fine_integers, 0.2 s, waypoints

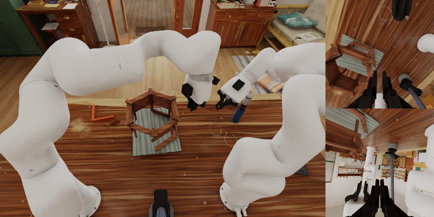R 369 -278 273, -56 74 -38, -75 -65 -14, 2. L 334 -140 323, 0 0 -100, -87 -50 0, 11. Camera -83 -3 804, 64 -2 -77, -4 -100 0
36919,-27810,27260,-20588,8247,12840,185,33404,-14001,32284,-27209,15689,-34,1123

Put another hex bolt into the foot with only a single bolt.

36668,-24216,24986,-19196,10064,13330,0,32641,-16812,30668,-27212,15701,-18,1123
